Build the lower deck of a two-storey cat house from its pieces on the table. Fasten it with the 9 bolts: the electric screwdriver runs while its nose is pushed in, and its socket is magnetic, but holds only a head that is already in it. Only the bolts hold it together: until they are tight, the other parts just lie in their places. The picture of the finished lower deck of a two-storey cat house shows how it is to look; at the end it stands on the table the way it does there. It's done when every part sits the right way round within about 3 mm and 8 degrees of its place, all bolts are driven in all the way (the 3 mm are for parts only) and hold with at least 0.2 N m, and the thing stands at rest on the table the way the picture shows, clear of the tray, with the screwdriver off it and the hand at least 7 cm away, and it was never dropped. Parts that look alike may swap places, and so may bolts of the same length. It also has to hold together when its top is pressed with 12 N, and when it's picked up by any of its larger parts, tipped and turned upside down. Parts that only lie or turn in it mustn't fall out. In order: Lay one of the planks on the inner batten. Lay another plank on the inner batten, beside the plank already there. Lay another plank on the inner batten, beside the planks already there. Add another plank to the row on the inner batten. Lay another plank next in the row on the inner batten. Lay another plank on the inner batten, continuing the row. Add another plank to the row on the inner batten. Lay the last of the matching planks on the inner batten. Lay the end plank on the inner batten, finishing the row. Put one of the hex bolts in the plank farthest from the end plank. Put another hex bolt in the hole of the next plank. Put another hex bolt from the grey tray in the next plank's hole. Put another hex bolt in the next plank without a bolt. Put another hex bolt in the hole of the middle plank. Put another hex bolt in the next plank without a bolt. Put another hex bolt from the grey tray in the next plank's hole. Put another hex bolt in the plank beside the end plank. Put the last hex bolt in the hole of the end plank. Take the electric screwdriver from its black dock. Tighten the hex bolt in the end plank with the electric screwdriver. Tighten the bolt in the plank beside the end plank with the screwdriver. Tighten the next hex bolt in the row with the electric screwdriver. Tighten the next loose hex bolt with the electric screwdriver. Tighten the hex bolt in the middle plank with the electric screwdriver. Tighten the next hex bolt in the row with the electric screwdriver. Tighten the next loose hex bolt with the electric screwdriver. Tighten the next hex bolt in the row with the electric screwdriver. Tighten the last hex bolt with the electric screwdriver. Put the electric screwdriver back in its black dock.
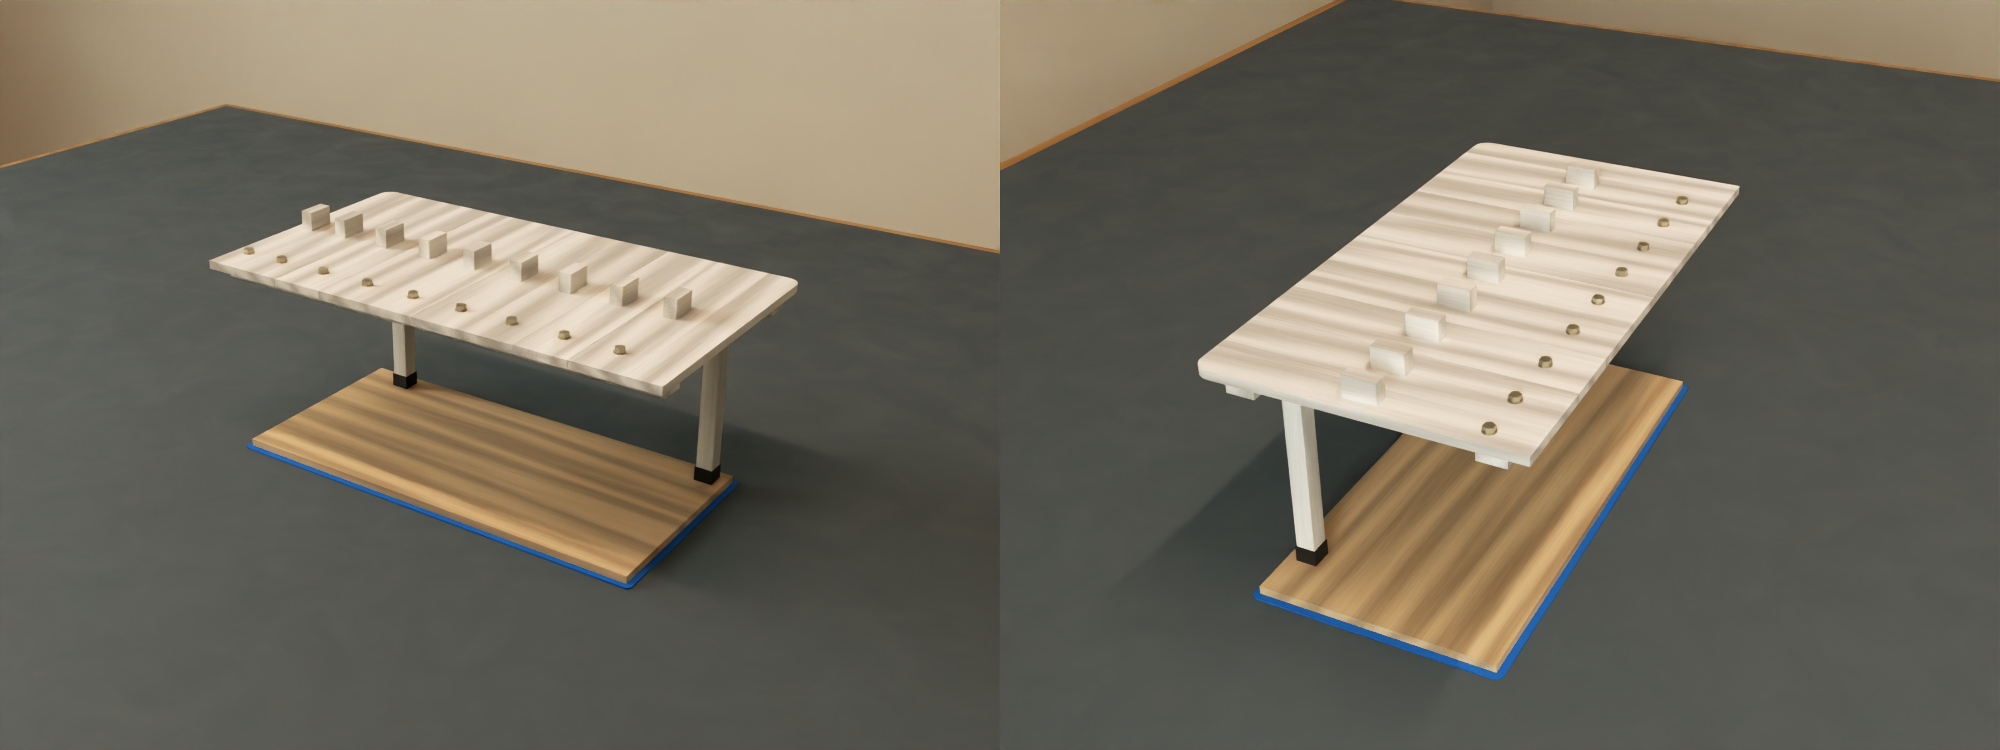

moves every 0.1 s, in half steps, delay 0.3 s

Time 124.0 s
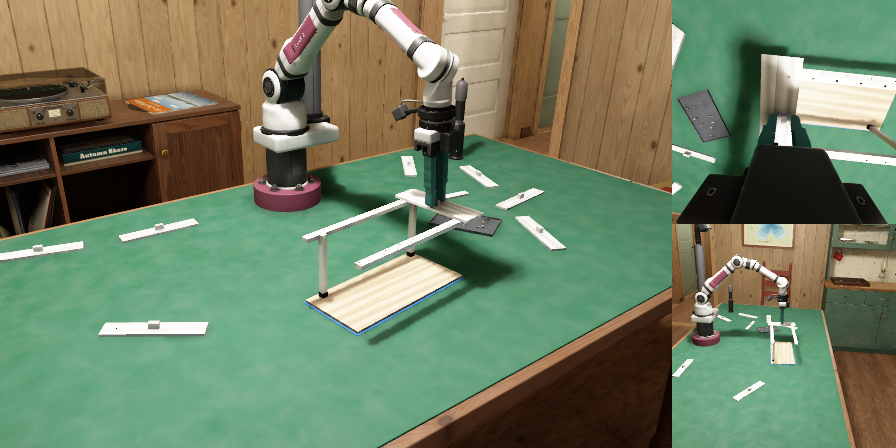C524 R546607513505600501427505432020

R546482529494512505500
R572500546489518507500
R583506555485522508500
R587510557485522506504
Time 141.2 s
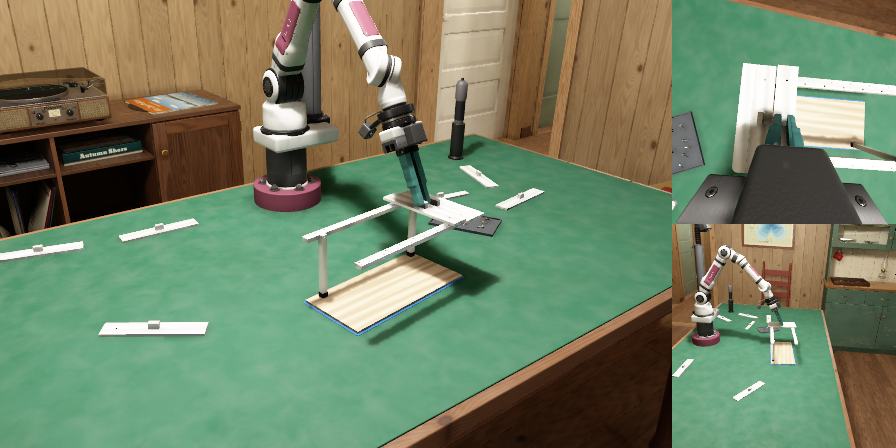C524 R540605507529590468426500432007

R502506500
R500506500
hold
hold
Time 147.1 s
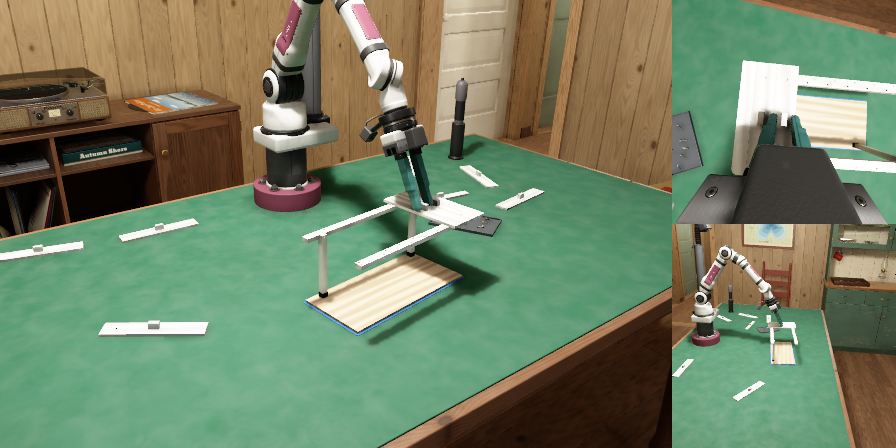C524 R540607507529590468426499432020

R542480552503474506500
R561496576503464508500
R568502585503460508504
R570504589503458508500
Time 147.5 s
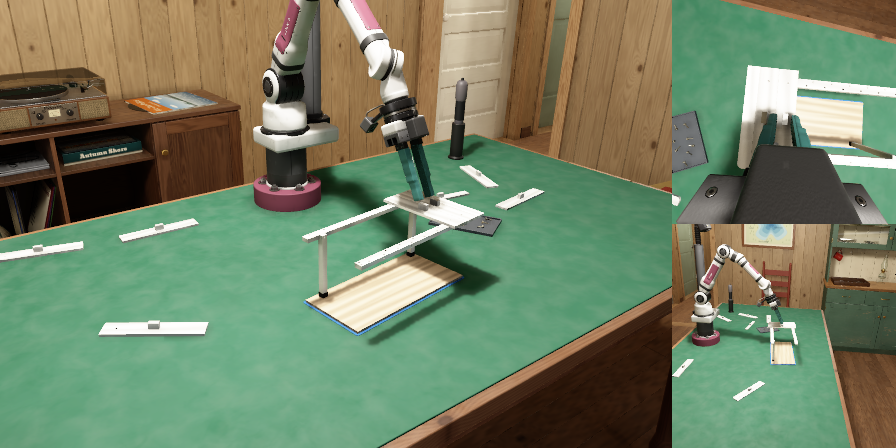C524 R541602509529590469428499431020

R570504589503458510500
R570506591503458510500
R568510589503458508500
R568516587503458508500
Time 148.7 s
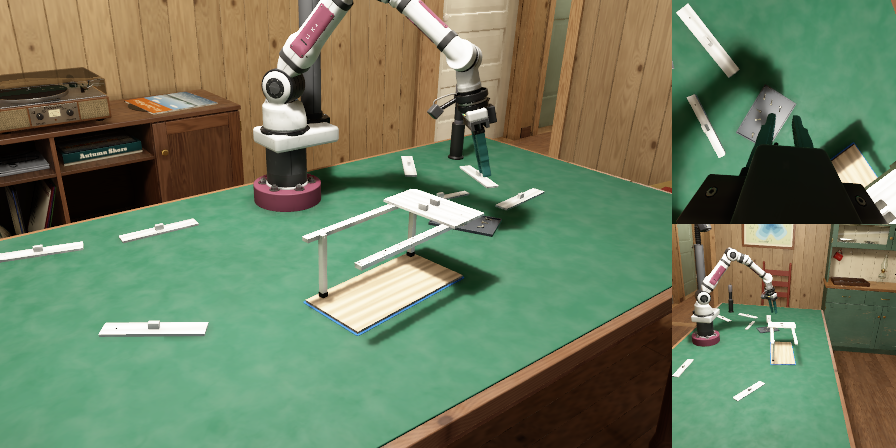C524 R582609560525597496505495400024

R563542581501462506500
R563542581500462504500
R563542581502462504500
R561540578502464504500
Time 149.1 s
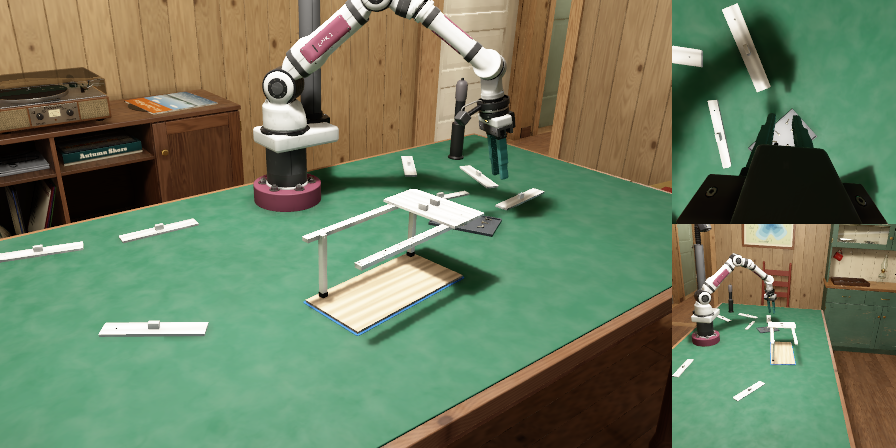C524 R597618580519598503535496406024

R556538572500468504500
R547534559500474502500
R537530544502480502500
R523530526502486500500
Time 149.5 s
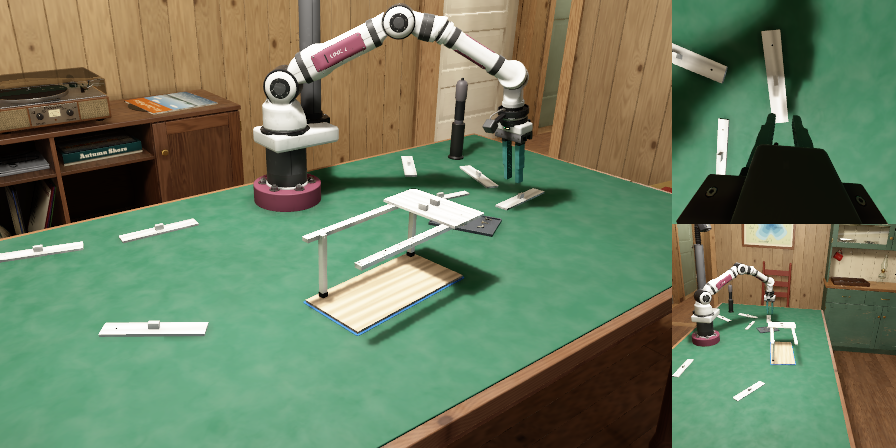C524 R608625594513599507555499417024

R511532511
R504524502
R502512500
hold
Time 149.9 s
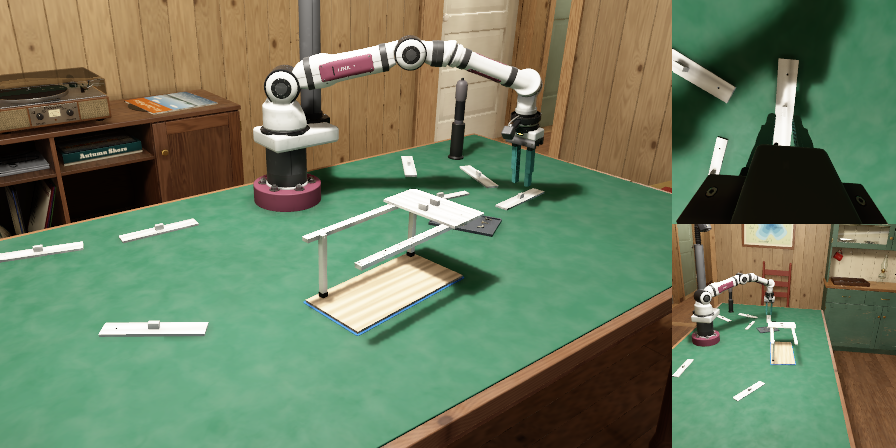C524 R615631603509599509567501426024

hold
hold
hold
hold
hold
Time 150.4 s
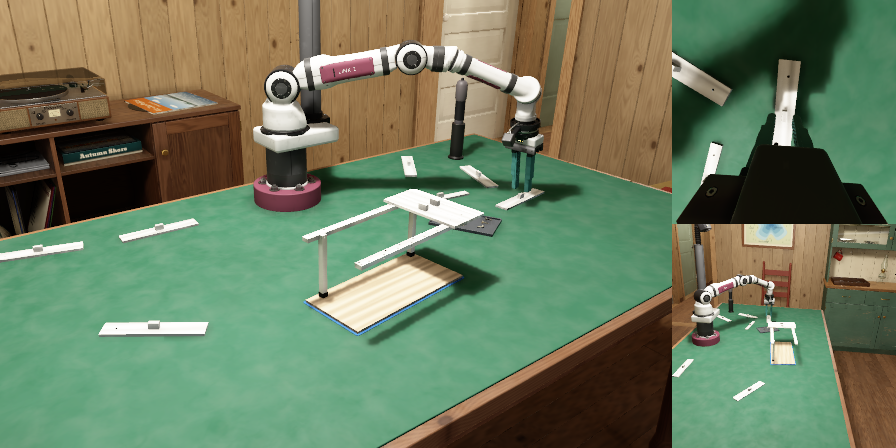C524 R616635603510599509568500427024

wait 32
R500510500
R500520500
R500524500
R502522500
R502514500
hold
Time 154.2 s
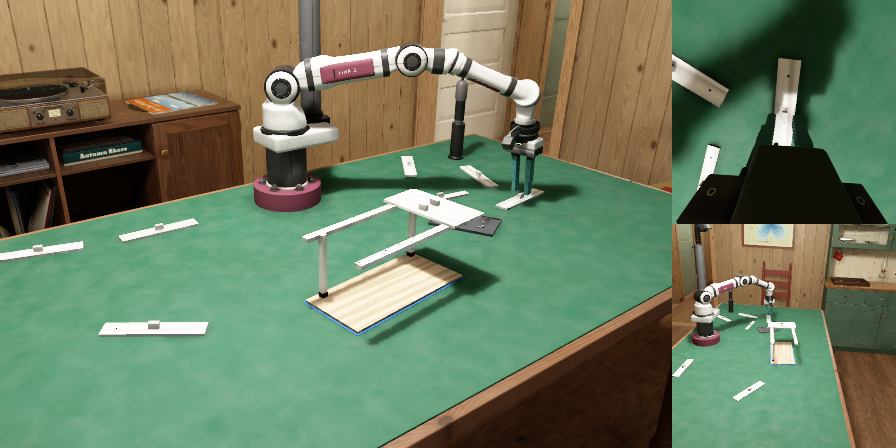C524 R616637603510599509568500427024

hold
R500500500500500500476
hold
hold
hold
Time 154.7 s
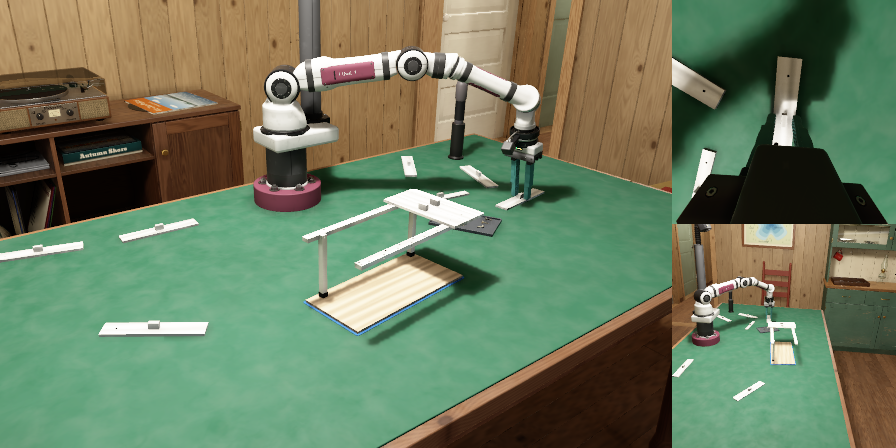C524 R616640603510599509568500427024

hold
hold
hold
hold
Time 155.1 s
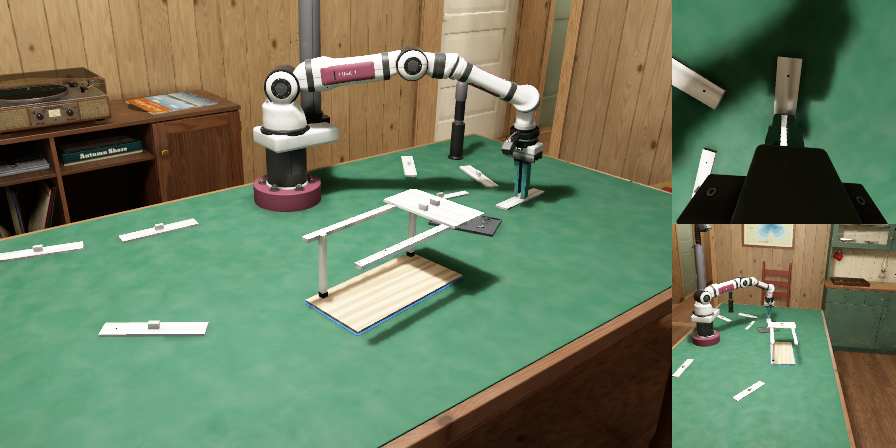C524 R616640603510599510568500427007

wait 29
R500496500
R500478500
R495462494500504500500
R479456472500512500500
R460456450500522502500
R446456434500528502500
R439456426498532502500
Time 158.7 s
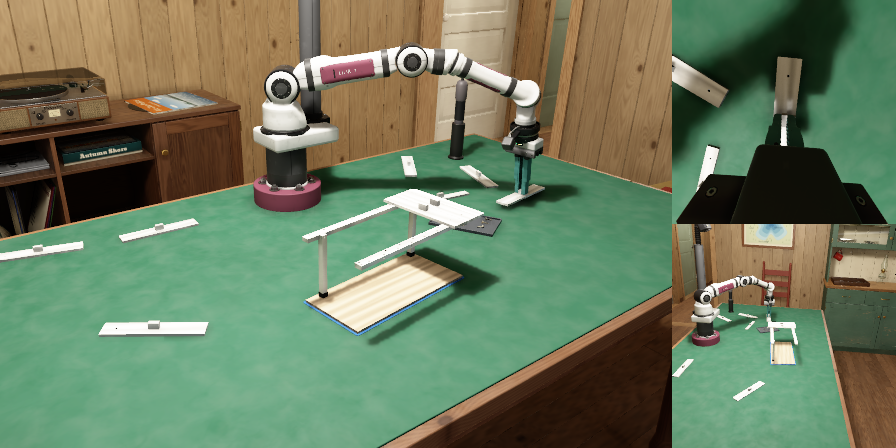C524 R616636603510599509567500426007

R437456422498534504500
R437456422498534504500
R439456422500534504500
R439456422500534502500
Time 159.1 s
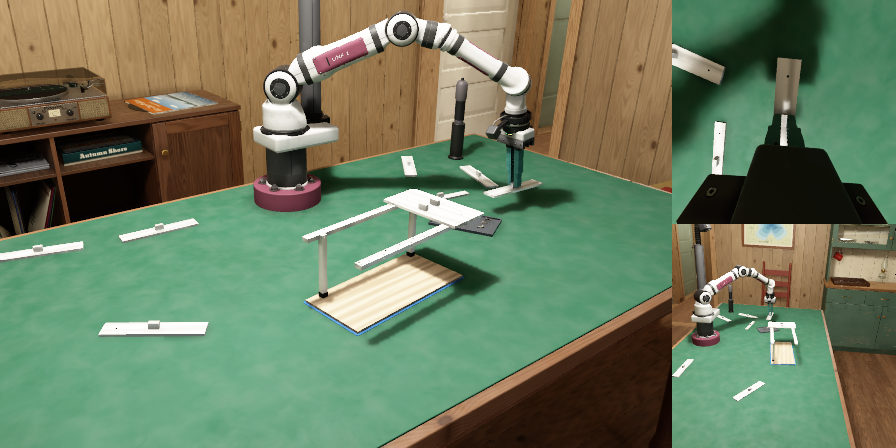C524 R606627591513599508552500415008

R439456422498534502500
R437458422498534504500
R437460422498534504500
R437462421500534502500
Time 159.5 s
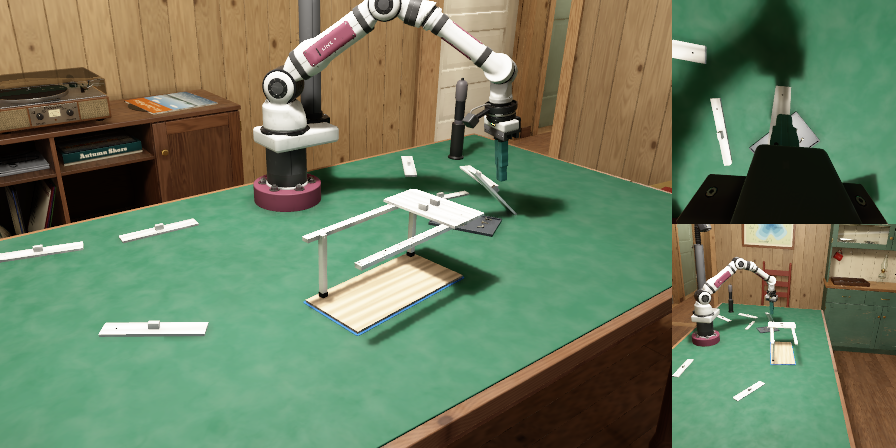C524 R593617575514599505530501405000

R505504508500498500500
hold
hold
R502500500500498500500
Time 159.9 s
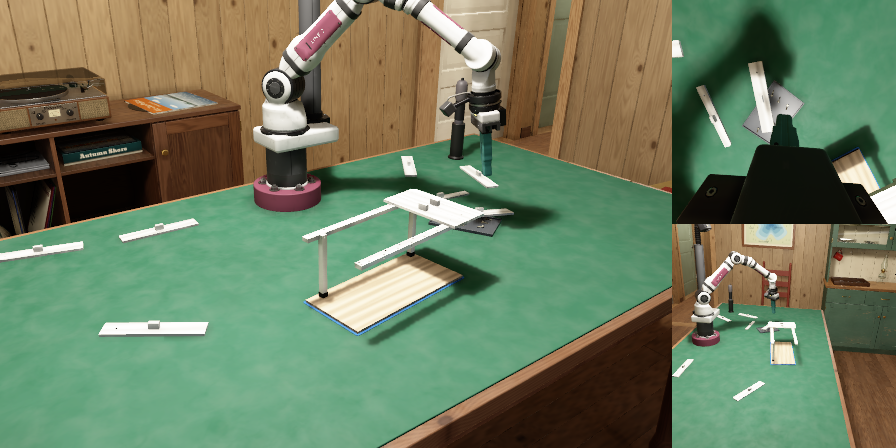C524 R580609559514599502506501400000

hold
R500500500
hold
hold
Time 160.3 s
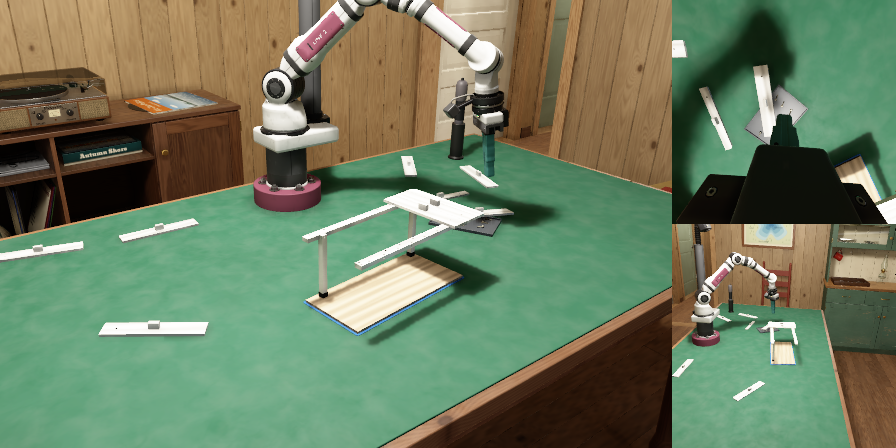C524 R584611564514599502514500401000

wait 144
R500502502
R499516510497494506500
R498532522493488511500
R496552535488482517500
R497566543486478522524
R498568540486478520500
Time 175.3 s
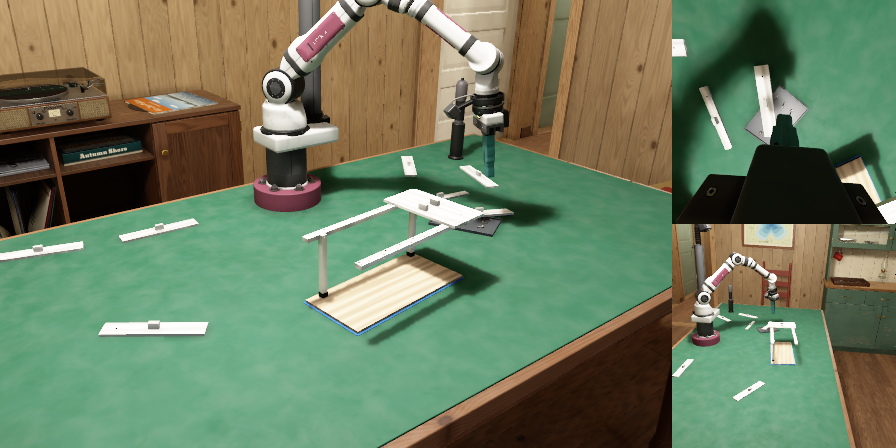C524 R584613565512599502515500401000

R498562532488480515500
R498548518
R501536508
R500520502
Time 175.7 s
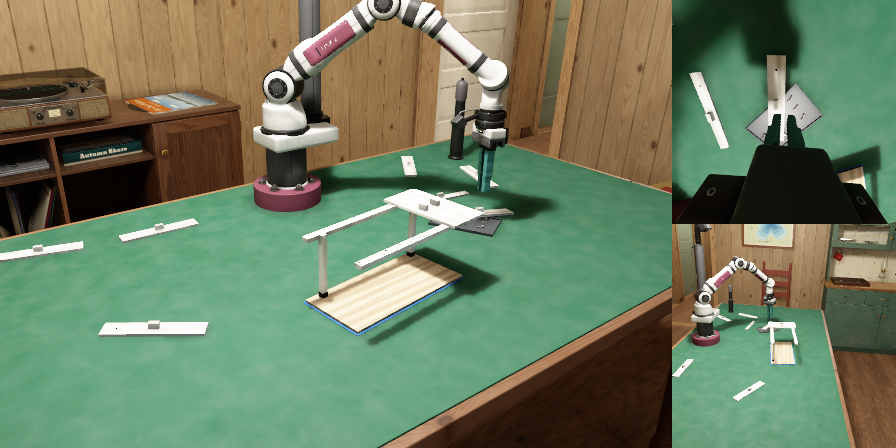C524 R584625572498600494529494405016

R500506500500500500500
hold
hold
hold
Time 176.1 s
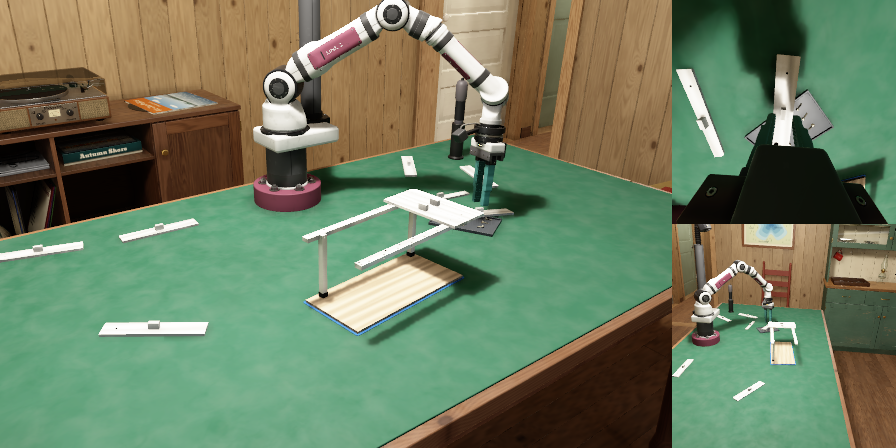C524 R583633575495599490534493406024

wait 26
R500502500
R500510500
R500520500
R502524500
R502520500
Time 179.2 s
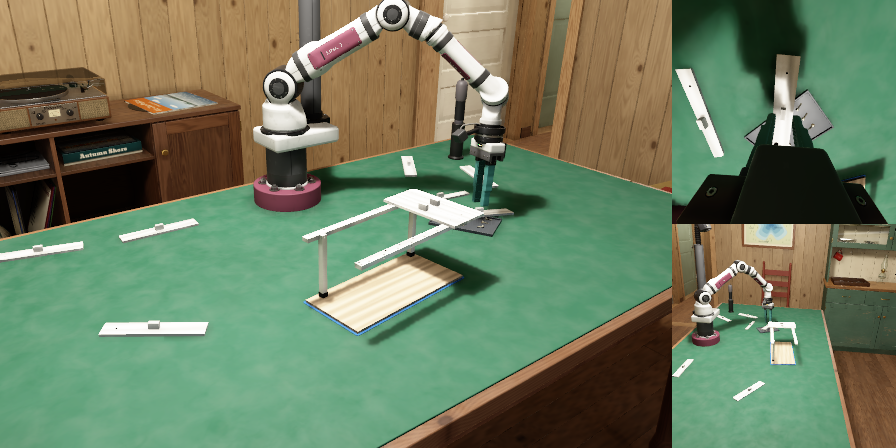C524 R583633575495599490534492406024

R500512500
hold
hold
R500500500500500500476
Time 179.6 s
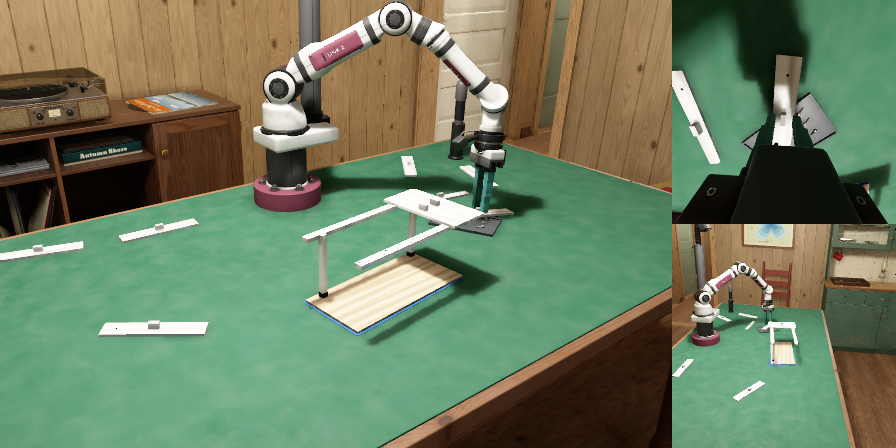C524 R584638575495599490534493406024

hold
hold
hold
hold
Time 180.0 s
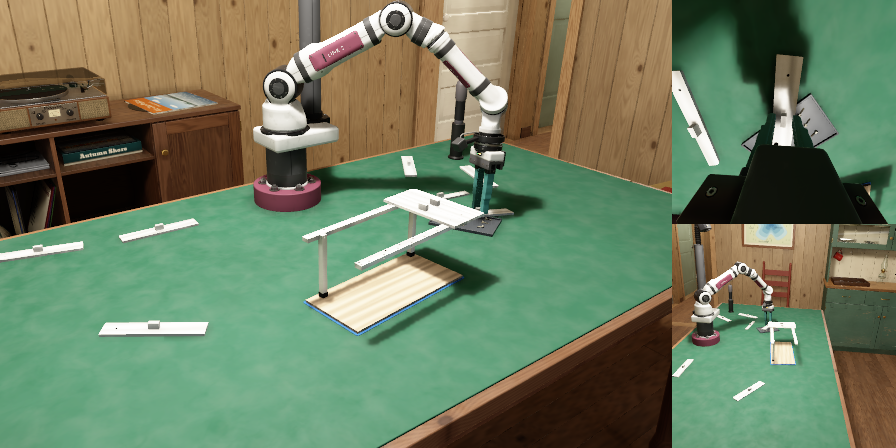C524 R584638575495599490534492406022

hold
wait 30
R500496500
R500478498
R493458491500504498500
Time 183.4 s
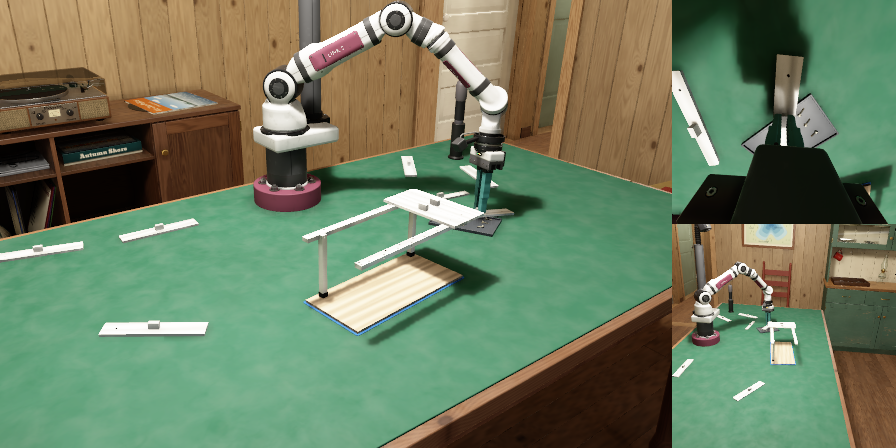C524 R584638575495599490534492406007

R478446466500514498500
R462440444500526500500
R452438429502532500500
R447438423502536500500
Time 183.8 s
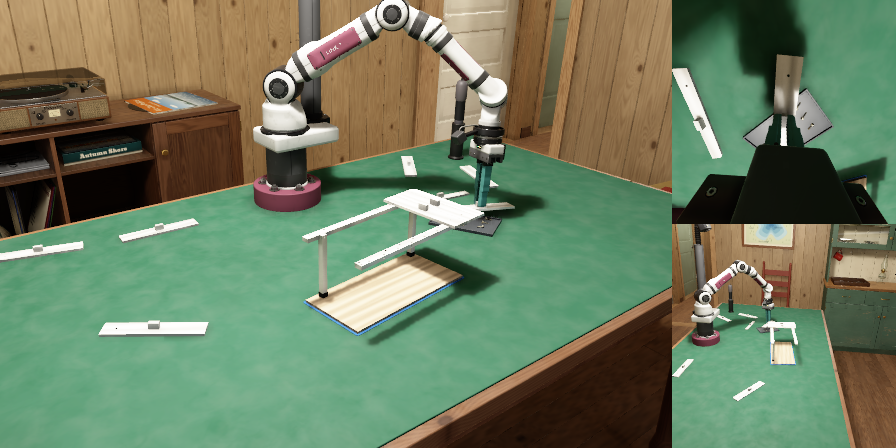C524 R583632573496599490532492406007

R447438423500536500500
R447440423500536502500
R445442422500536500500
R445442420500538500500
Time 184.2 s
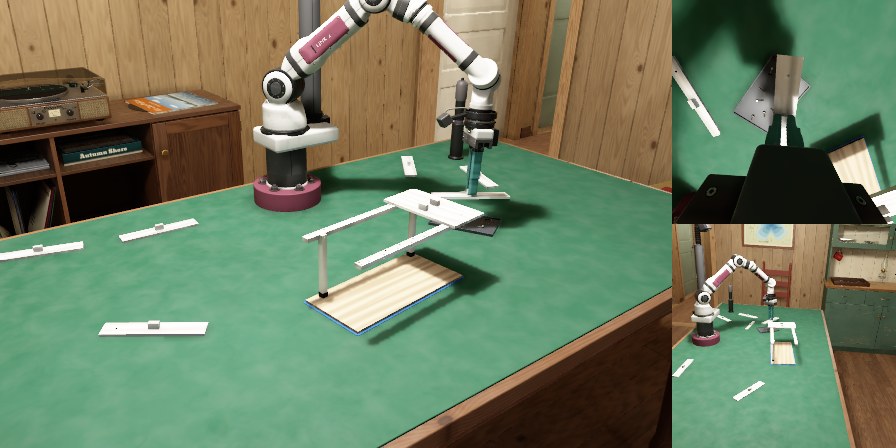C524 R571618557496600493507493400007

R445446420500538500500
R445450418502538500500
R444456414502538498500
R442462412500540498500
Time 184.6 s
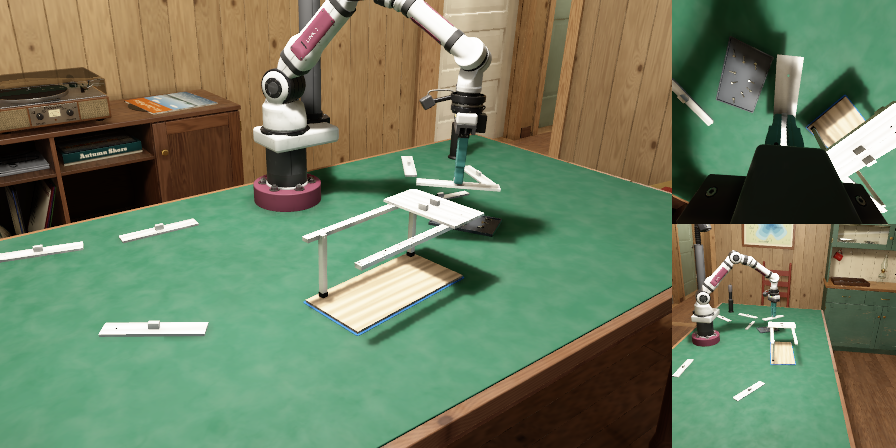C524 R562607543496600495484494402007

R442476410500540498500
R439488408500540498500
R439502408500542498500
R440510410500540498500
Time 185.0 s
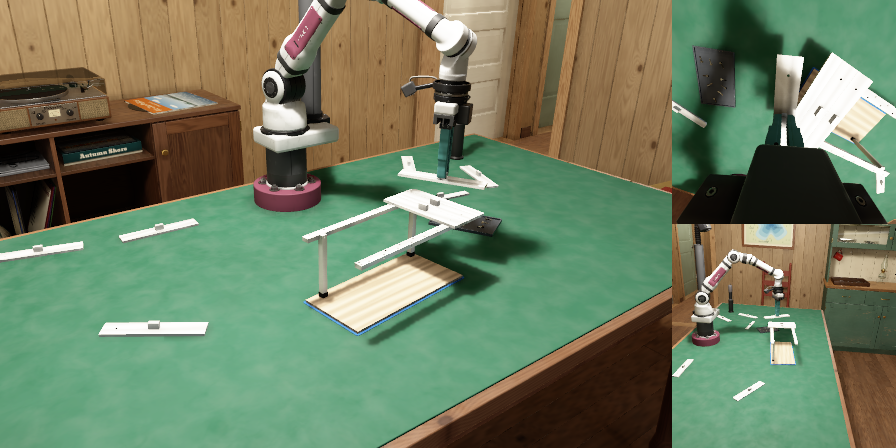C524 R550598526497600498457497410007

R447520421500536498500
R459526438500528498500
R476532462
R490532485498506500500
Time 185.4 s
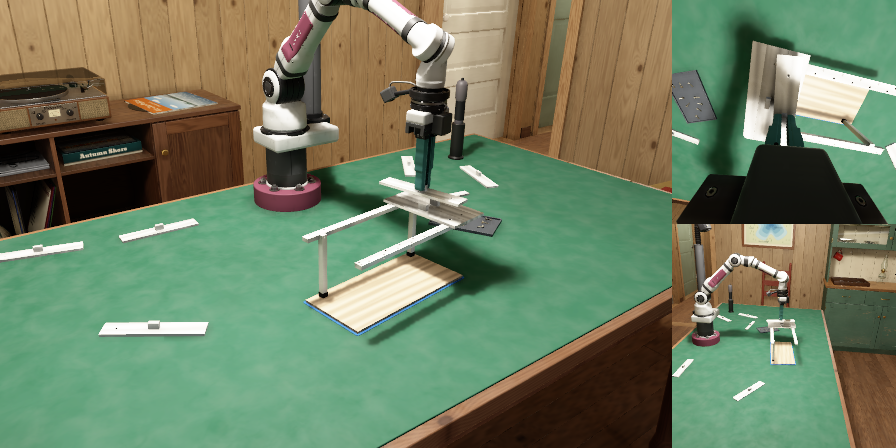C524 R538599507499600500434499425007

R498520498
hold
hold
hold
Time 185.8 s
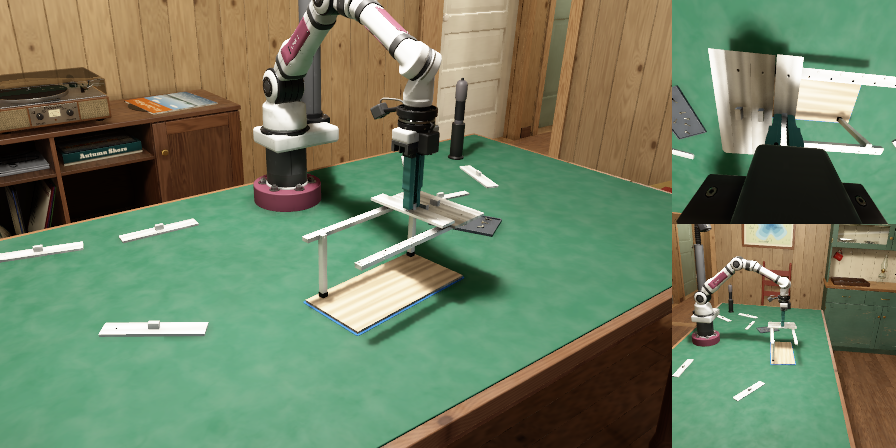C524 R533605501499600500426499433007

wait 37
R500502500
R500504500
R502506500502498498500
R502506500
R502504500500500500500
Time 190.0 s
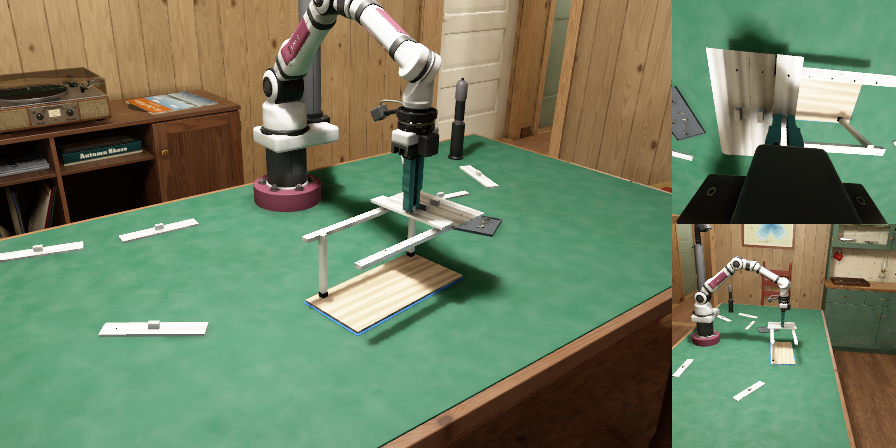C524 R533605501499600499426499432007

R500502502
R500502502
R500504500
R502506500
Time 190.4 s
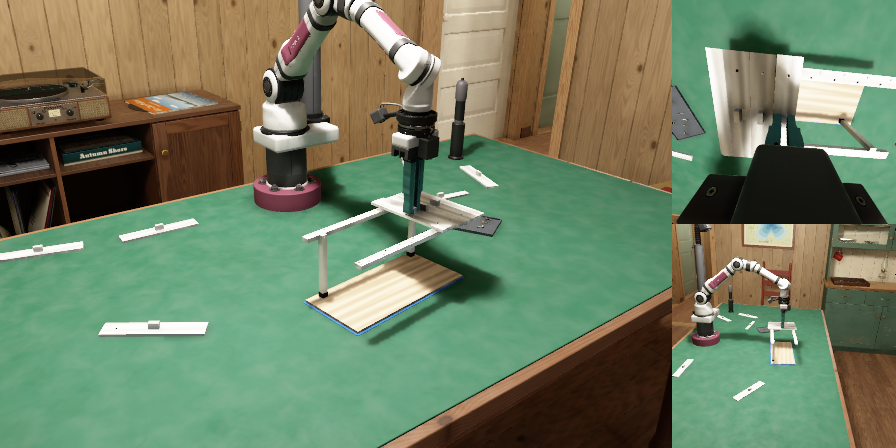C524 R534606501500600500427500432007

R502506500
R500506500
hold
hold
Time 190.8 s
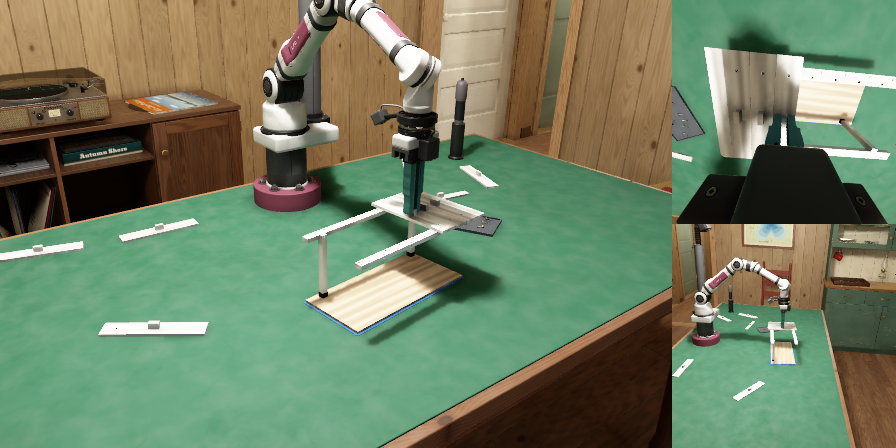C524 R534607501500600500427500432007

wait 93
R500504500500500500514
R500504500500500500513
hold
hold
R500498500
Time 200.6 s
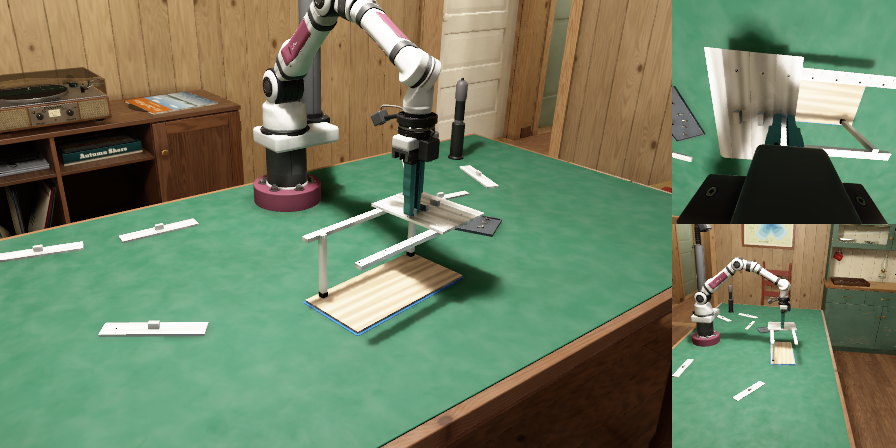C524 R534607501500600500427500432012

R500482500
R496466498
R468468498500510500500
R429482496500522500500
R403494497500530500500
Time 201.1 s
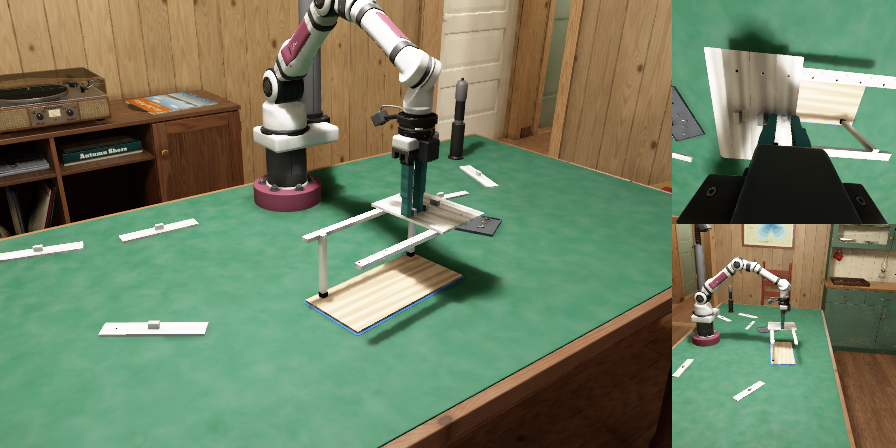C524 R534607501500600500427500432020

R391500500500534500504
R388502504500534502500
R390502508502534502500
R389502512502534502500
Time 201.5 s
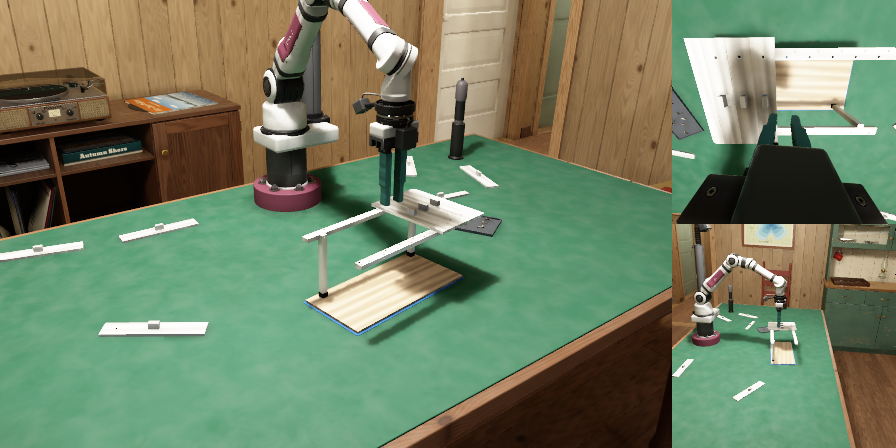C524 R522602501500600500419500442020

R391502516500534502500
R390504520500534502500
R390506520500534502500
R392512524502534504500
